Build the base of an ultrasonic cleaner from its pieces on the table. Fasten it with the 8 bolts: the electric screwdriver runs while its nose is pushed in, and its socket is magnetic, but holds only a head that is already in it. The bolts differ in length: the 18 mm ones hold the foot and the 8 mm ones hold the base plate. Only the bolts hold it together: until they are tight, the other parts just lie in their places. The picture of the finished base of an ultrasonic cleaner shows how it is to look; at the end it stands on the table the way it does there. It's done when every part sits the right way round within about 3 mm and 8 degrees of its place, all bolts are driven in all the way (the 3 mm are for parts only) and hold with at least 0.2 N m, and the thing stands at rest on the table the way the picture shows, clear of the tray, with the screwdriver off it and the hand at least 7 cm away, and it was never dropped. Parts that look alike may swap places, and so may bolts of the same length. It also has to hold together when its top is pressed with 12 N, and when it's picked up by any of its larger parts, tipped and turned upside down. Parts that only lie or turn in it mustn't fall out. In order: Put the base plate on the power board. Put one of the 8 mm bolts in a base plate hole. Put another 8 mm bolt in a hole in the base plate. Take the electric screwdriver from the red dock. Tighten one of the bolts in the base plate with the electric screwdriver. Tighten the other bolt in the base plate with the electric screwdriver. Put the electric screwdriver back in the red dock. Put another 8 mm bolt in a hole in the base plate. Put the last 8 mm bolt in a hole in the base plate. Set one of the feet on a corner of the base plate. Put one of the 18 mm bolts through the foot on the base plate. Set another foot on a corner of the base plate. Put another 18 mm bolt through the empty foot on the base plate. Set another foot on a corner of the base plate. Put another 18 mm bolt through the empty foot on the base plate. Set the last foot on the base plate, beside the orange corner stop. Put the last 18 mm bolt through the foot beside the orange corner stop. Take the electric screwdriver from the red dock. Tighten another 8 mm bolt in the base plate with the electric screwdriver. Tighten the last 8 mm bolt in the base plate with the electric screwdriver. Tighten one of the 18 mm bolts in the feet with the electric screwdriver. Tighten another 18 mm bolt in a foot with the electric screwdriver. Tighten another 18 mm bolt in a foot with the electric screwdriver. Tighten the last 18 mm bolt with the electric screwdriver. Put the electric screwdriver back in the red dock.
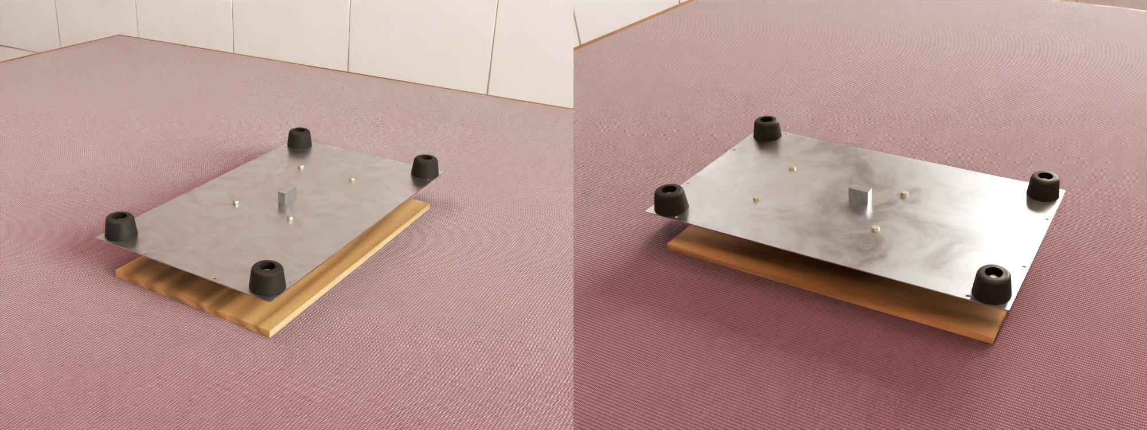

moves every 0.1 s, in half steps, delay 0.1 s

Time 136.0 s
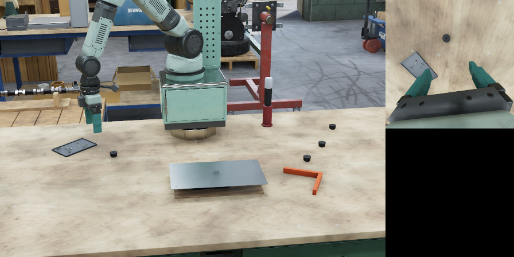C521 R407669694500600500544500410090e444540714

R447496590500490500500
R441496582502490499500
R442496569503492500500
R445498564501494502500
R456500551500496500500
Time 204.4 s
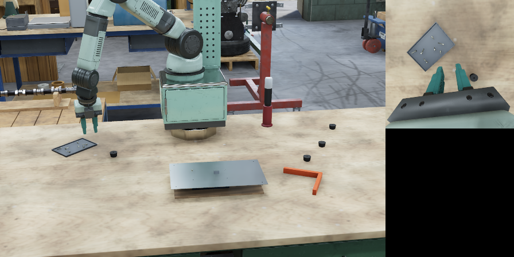C521 R401680711494598521595499532030e433549715

R440528573480458490500
R436530561480460490500
R443538551483466490500
R459542536488476491500
R476538521494486495500
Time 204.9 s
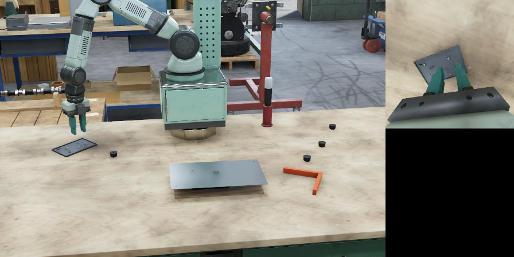C521 R386689728499600501577500564030e416555747

R492528506
R500516500
hold
hold
hold
hold
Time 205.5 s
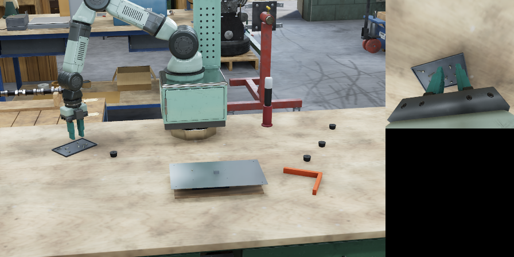C521 R384694730500600500575500567030e411562753

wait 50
R500506500500500500481
R498520501500498500500
R498524504500496500500
R500518503
hold
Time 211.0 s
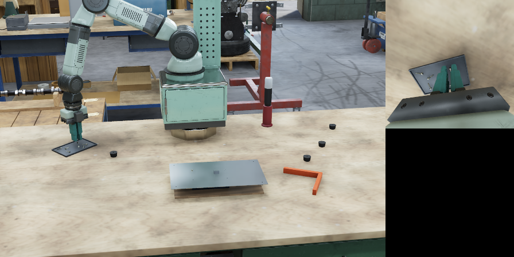C521 R383697731500600500574500568011e410565752

R500502500
hold
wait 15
R500502500
R500506500
R500508500
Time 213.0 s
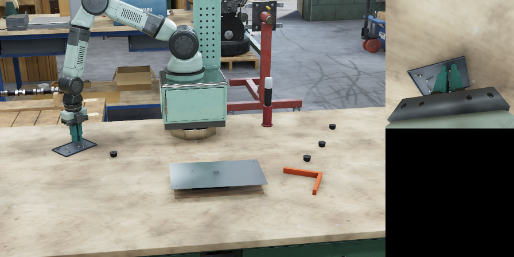C521 R383699731500600500573500568011e409566752

R500510500
R500508500
R500506500
R500504500
hold
R500502500
